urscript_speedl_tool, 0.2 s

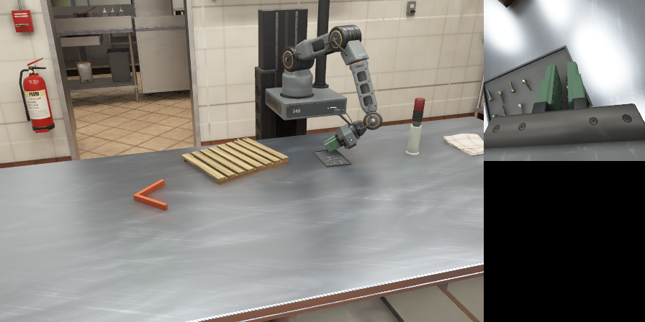R 327 607 1541, -84 54 6, 7 0 100, 12. Base. Camera 638, -1 40 92, 100 2 0

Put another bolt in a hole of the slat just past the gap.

speedl(in_tool([-0.021, 0.001, 0.013, 0.00, 0.00, 0.00]), a=5)
rq_move(223)
set_base([0.000, 0.000, 0.00])
